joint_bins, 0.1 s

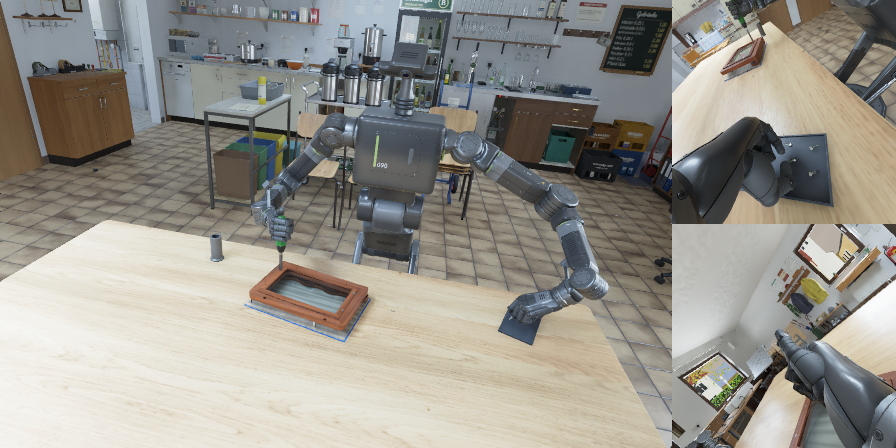R joints -20 37 11 113 140 -40 -13, 369 -230 225, 15 99 7, 97 -16 18, 0, tips 65 95 79, 22 42 71, 6 37 67, -11 35 67, -27 36 69. L joints 26 67 -41 68 113 -83 -95, 324 461 15, -21 -3 -98, -12 99 -1, 3, tips 18 -34 107, 18 -61 108, 7 -43 74, -10 -40 66, -21 -39 60. Torso joints 310. Base. Camera 1392 79 779, -87 -17 -45, -23 97 7

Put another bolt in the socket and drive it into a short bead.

128 128 128 128 128 128 128 0 128 128 128 128 128 128 128 128 128 128 128 128 128 128 128 127 127 128 127 128 129 127 0 128 127 128 128 129 128 128 128 127 128 128 127 128 128 127 128 128 128 128
